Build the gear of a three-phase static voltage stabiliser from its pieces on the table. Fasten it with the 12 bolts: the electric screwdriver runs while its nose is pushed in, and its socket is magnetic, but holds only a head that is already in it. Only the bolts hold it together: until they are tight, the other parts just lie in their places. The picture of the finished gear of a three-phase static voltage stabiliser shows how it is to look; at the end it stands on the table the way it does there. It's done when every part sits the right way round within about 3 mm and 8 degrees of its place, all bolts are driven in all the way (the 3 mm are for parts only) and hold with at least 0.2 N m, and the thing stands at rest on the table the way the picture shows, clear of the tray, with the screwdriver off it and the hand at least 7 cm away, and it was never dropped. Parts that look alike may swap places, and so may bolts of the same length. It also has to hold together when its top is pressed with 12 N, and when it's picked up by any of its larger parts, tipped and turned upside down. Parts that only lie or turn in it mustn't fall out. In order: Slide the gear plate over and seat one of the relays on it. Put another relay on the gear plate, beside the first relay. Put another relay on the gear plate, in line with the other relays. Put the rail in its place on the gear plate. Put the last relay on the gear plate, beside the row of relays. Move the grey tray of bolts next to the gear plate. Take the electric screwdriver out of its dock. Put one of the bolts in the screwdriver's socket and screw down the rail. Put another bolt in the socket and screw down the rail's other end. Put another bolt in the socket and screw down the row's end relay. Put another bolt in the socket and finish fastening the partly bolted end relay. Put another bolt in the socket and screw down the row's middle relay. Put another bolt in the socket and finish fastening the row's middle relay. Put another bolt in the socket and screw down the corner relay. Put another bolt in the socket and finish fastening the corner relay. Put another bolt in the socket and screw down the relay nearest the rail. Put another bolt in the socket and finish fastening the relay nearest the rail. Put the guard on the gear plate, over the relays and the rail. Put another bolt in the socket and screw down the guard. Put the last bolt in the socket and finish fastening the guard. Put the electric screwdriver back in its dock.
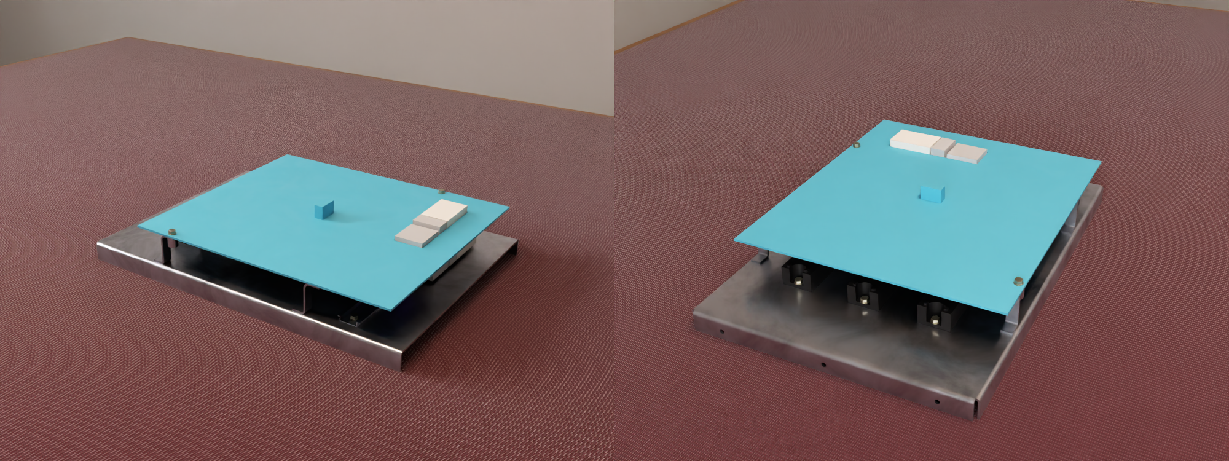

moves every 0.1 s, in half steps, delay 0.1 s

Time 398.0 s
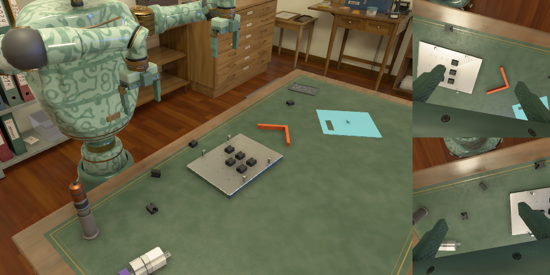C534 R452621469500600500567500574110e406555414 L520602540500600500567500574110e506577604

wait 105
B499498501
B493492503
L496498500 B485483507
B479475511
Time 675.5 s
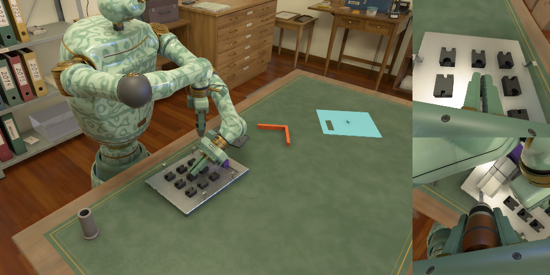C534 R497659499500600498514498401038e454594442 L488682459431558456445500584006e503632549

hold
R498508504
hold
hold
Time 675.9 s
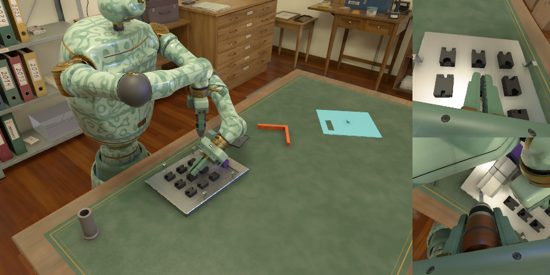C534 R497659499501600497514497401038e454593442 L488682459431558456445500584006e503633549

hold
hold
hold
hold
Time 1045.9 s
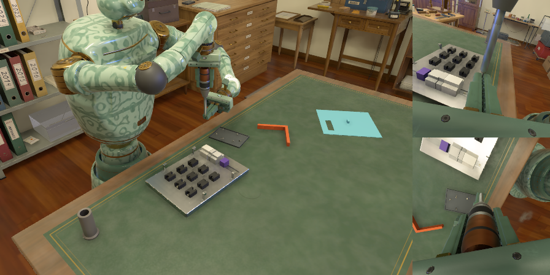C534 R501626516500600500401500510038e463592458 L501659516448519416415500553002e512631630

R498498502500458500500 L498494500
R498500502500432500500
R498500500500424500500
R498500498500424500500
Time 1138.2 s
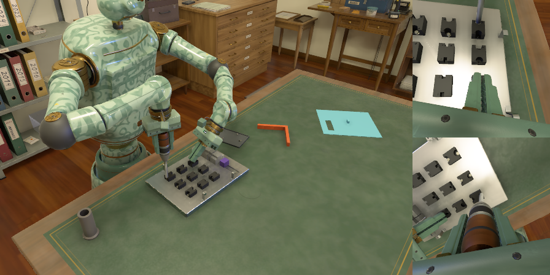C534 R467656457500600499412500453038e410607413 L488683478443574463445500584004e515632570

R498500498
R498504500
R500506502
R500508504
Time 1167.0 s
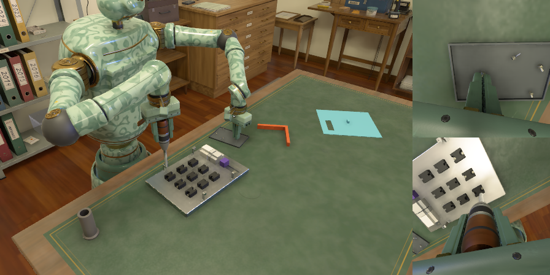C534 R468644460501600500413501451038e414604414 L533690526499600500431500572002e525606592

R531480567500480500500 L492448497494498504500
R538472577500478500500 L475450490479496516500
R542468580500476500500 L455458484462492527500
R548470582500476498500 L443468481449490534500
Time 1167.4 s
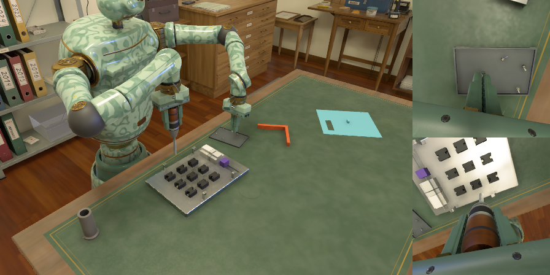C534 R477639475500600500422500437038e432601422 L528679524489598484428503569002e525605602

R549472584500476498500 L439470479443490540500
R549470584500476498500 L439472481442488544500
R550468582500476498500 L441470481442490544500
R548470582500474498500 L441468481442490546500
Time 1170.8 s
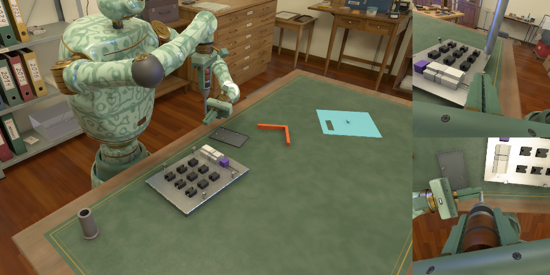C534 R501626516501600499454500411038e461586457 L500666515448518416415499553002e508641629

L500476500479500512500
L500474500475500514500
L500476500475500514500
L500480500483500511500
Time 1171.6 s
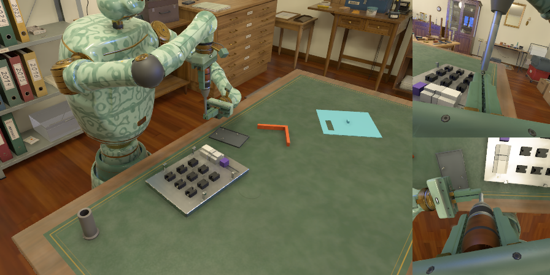C534 R501626516501600499454500411038e461586457 L501658515447493415415500553002e504648628

L496498498
L496500496502500498500
L498500498508500497500
L500500500517500491500
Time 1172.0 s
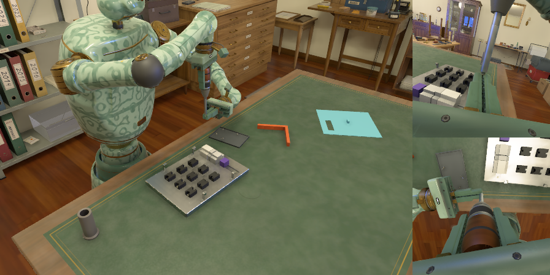C534 R501626516501600499454500411038e461586457 L501658514447494415415500553002e504647628

L500498504523500484500
L502496506528500482500
R498498502500512500500 L503496508523500486500
R498498502500542500500 L502498504513500493500
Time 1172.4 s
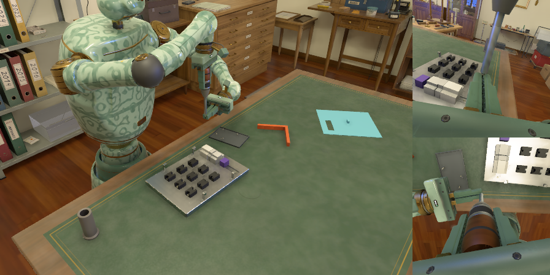C534 R501625516501600499453500412038e461586457 L501658515448515416415500553002e509638630

R498500500500568502500e506520502 L500498502e508488501
R498500502500578502500
R498500502500578502500
R498496502500578500500
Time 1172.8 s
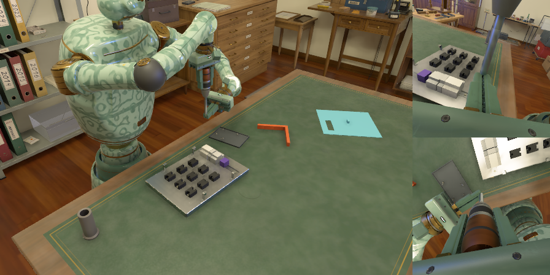C534 R501626516501600499416501446038e463590458 L501658516448519417415500553001e510636630

R496498502500576500500
R498498502500576502500
R498498502500564502500e502502502
R498498502502534500500
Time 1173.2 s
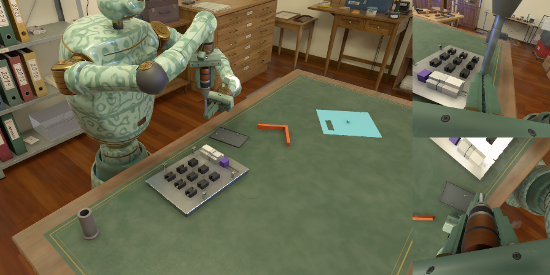C534 R501626516500600498400501502038e463592459 L501658516448519417415500553002e510636630

hold
hold
hold
hold
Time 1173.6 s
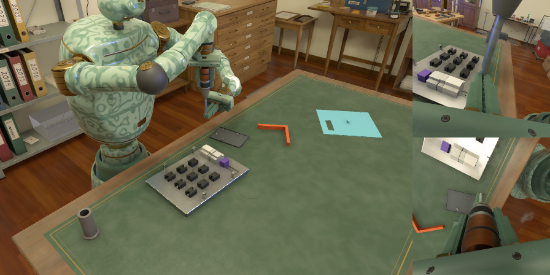C534 R501626516501600499401501510038e463592459 L501658516448519417415500553001e510636630

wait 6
R498496502
R496494502
hold
hold
hold
hold
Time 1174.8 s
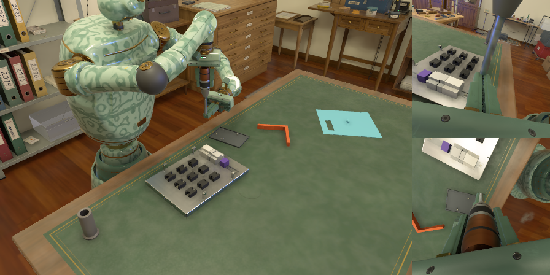C534 R501626516501600499401501510038e463592459 L501658516448519417415500553001e510636630

R498496502
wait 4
L498500500500500500514
L498500500500500500510
hold
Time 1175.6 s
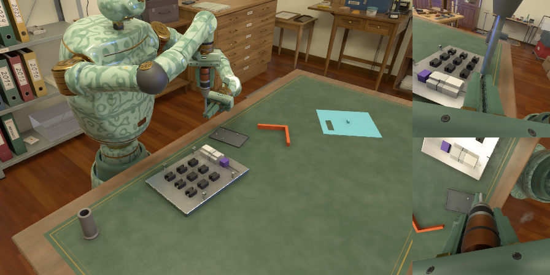C534 R501626516500600499401501510038e463592459 L501658516448518417415500553014e510637630

hold
L502500504
L505502510
R498494500 L511504519
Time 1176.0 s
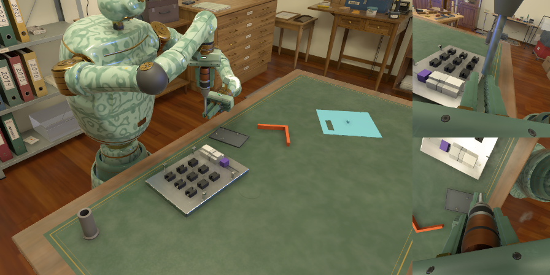C534 R501626516500600499401500510038e463592459 L502658516448519417415500553011e510636631

R498488500 L516506525502500498500
R496480496500498500500 L515510509507504493503
R491476485500494500500 L506516472513510485500
R483486466500490500500 L495522437520512480494
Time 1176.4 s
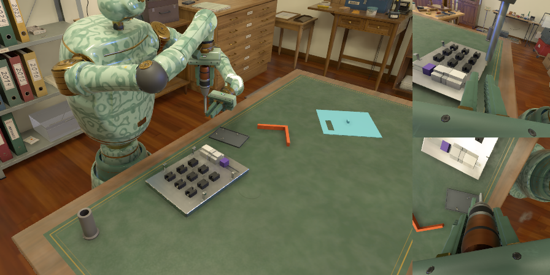C534 R501623516500600499400500509038e462590457 L505660519447524418416501555014e512635629

R472504444500484500500 L490520419522514478500
R463518431500478500500 L491518415522516478500
R458524424500476502500 L491518417524518476500
R456526422498476502500 L490518419524518476500e526456382
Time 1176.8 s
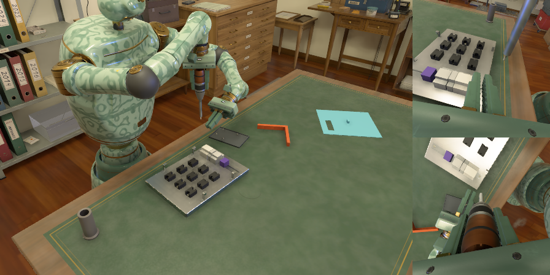C534 R494625503501600500400501495038e455592443 L503665501443545431424505565005e521630606

R454528422498476500500 L490516419524520478500
R452528422500474500500 L491516417524520480500
R452528422500474502500 L491518417522520482500
R456526424500476502500 L490520425519520484500
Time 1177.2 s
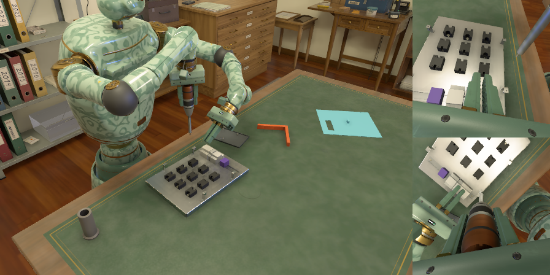C534 R484632485501600499403501476038e440596428 L501669482442564450436503577005e520622577

R458528422500476500500 L489526439515516487500
R460530423500476500500e422522452 L488532455511510491500
R462532429498478500500 L488538475
R468536445498484500500 L491534489500500498500
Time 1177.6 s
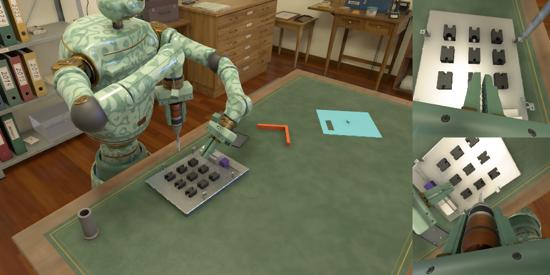C534 R475640468501600500409501459038e423601417 L498676470443574464446499584005e513621559

R484542471500490502500 L494524496
R495542490500496502500 L496512498
R498530498
R500514500 L498500502
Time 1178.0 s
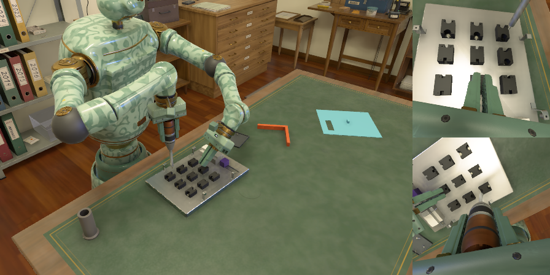C534 R472649462500600499412500453038e418605415 L497681469443574463445500584005e512623557

R498504502
hold
hold
R500496500
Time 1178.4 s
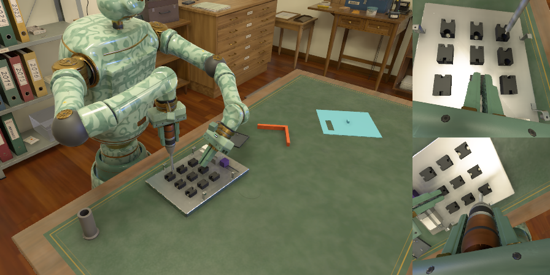C534 R472651462500600499412500453038e417606415 L497681469444574463445500584005e512623558

hold
L498502502
L498504502
L500506500
L500508500
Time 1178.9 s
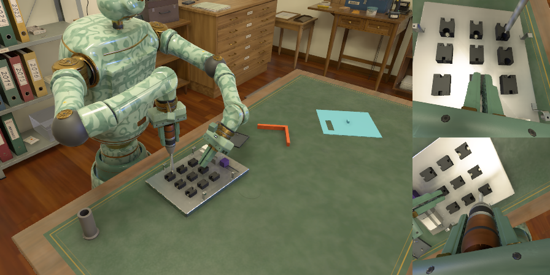C534 R472651462501600499412500453038e417606415 L497682469444574463445500584005e511624557

L498508500
L498508500
hold
hold
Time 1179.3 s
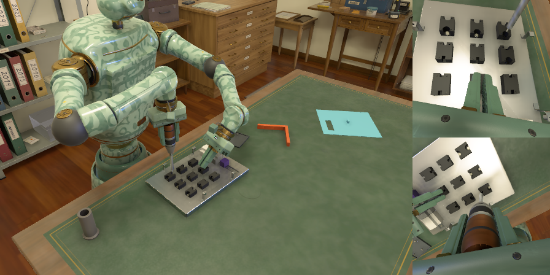C534 R472651462501600499412500453038e417606415 L497683469443573463445500584005e511624557

hold
hold
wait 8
R500498500
R500502500
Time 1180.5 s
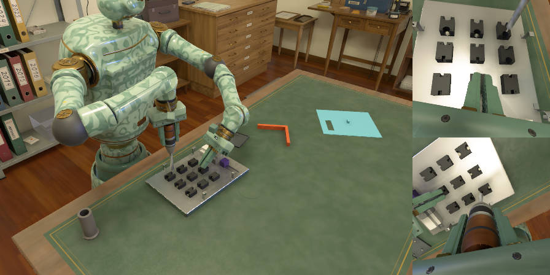C534 R472651462501600499412500453038e417606415 L497683469443573463445500584005e511624557

R500506502
R500506502
R500506502
R500506500
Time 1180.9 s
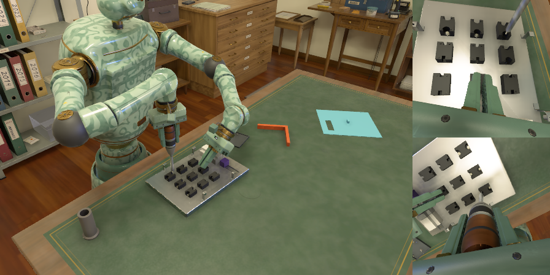C534 R472653462501600499412500453038e418607415 L497683469443573463445500584005e511624557

R500506500
R498508500
R498506500
R500504500
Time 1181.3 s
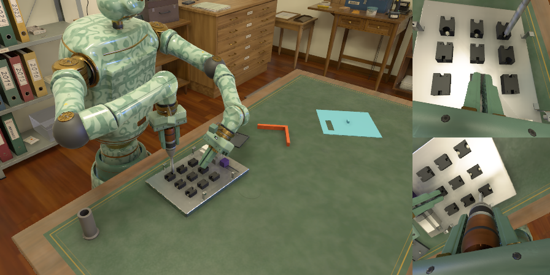C534 R472655462501600499412500453038e417608415 L497683469443574463445500584005e511624557

R500504500
R500504500
R500498500 L500500500500500500500
hold
hold
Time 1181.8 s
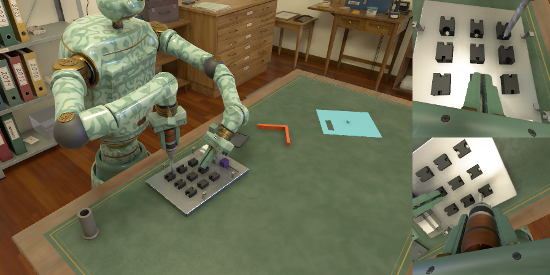C534 R472655462500600499412500453038e417609415 L497683469443573463445500584005e511624557

hold
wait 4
R500494500
hold
R500498500
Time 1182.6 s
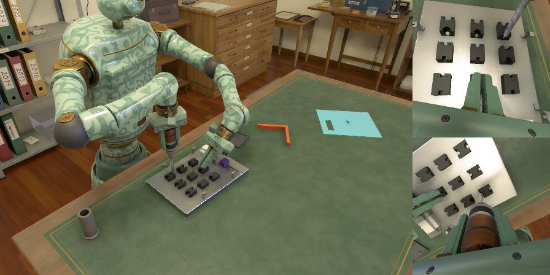C534 R472655462501600499412500453038e417608415 L497683469443573463445500584005e511624557

R502500502
hold
R500498504
R498496504
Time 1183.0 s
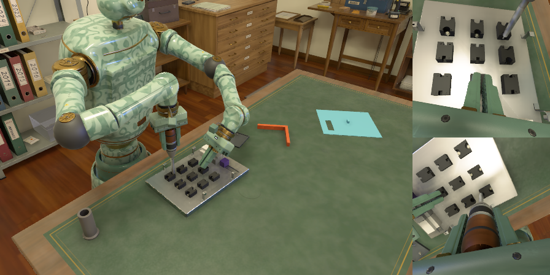C534 R472655462501600499412500453038e418609416 L497683469443573463445500584005e511624557

R496496504
R496496500
R496498498
R498498496
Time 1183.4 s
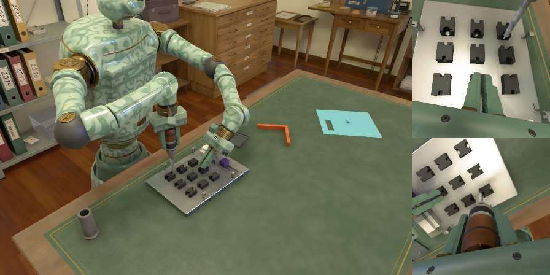C534 R472655462501600499412500453038e417609415 L497683469443573463445500584005e511624557

hold
R502496500
R502496502
R500498502
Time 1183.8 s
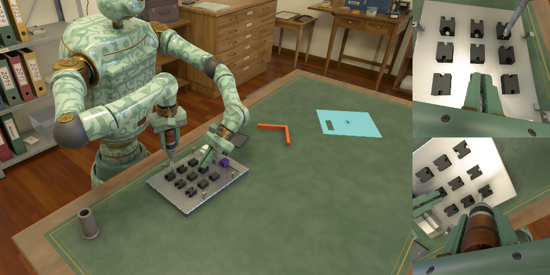C534 R472655462501600499412500453038e417609415 L497683469443573463445500584005e511624557

R498500502
R498504502
R498510500
R498512502
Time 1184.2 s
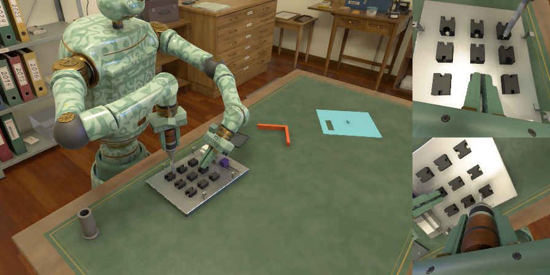C534 R472656462501600499412500453038e417609415 L497683469443573463445500584005e511624557

R500494500
hold
hold
hold
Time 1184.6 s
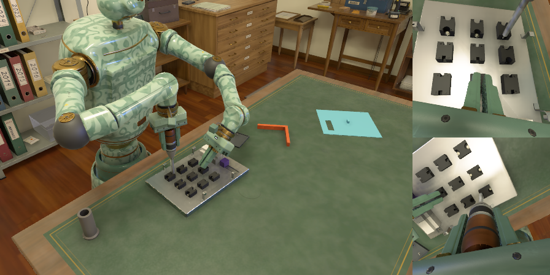C534 R472656462500600499412500453038e417609415 L497683469443573463445500584005e511624557

hold
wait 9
R498494500
R498492500
R498494502
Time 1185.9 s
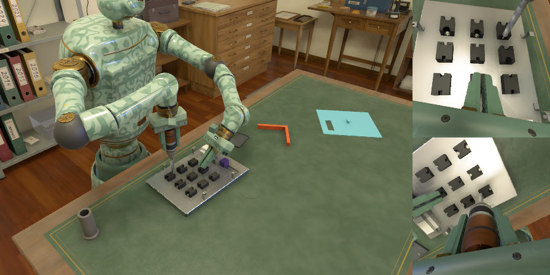C534 R472655462501600499412500453038e417609415 L497683469443573463445500584005e511624557

R500498504
hold
R496498500
hold
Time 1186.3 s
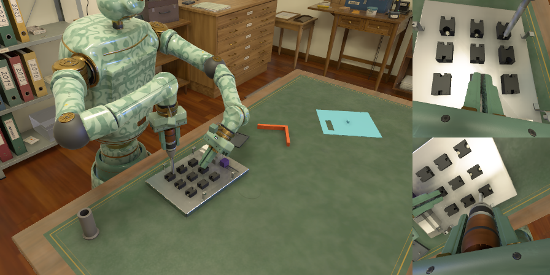C534 R472655462501600499412500453038e417609415 L497683469443573463445500584005e511624557

R498500498
R502500498
R502498498
R502498502
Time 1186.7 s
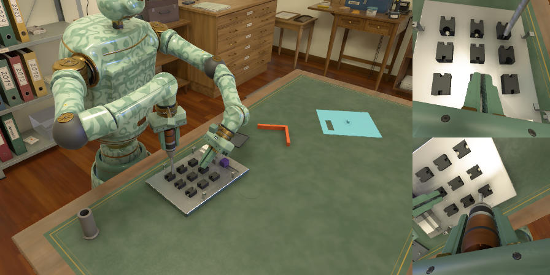C534 R472656462500600500412500453038e417609415 L497683469443573463445500584005e511624557

R502496504
R500496504
R498496504
hold
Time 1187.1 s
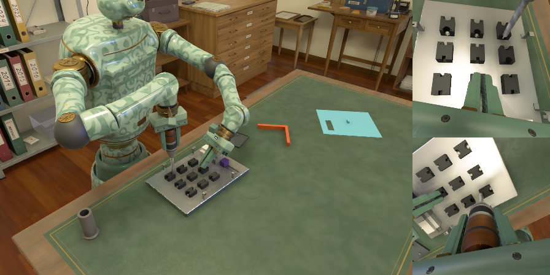C534 R472655462501600499412500453038e418609416 L497683469443573463445500584005e511624557

R498498500
R498502500
R498506500
R498510500
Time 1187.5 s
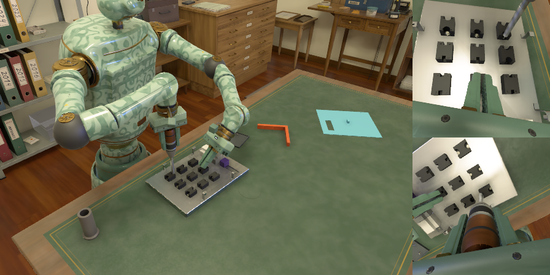C534 R472656462501600499412500453038e417609415 L497683469443573463445500584005e511624557

R500496500
hold
hold
R498498500
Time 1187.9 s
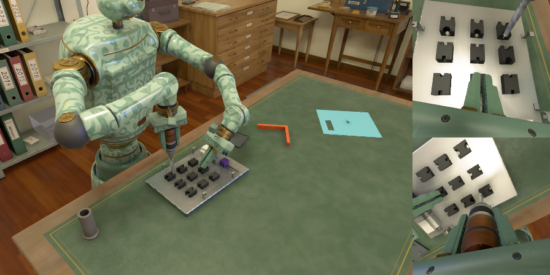C534 R472656462500600499412500453038e418609415 L497683469443573463445500584005e511624557

hold
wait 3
R500496500
R500494500
R498496500
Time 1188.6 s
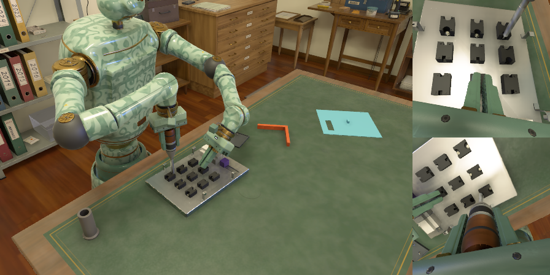C534 R472655462500600499412500453038e417609415 L497683469443573463445500584005e511624557

R498500498
hold
R502498502
R502496504
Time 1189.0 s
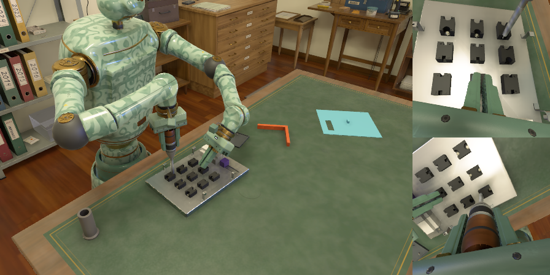C534 R472656462501600500412500453038e417609415 L497683469443573463445500584005e511624557

R500496504
R498496504
R496498504
R496498502
